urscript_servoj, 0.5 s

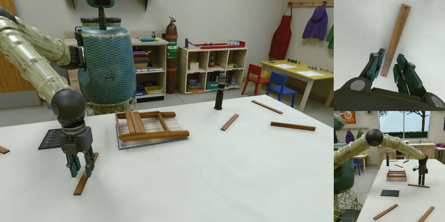R joints 120 20 40 78 -50 -64 -127, 888 -143 44, 0 0 -100, 29 96 -1, 34. Torso joints 454. Base. Camera 1460 -46 517, -85 29 -45, 31 95 2
servoj([2.0960, 0.3499, 0.7044, 1.3663, -0.8813, -1.1171, -2.2223])
rq_move(178)
set_torso([0.454])
set_base([0.000, 0.000, 0.0000])

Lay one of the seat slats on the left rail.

servoj([2.0927, 0.3489, 0.7022, 1.3662, -0.8842, -1.1112, -2.2210])
set_base([0.000, 0.000, 0.0003])
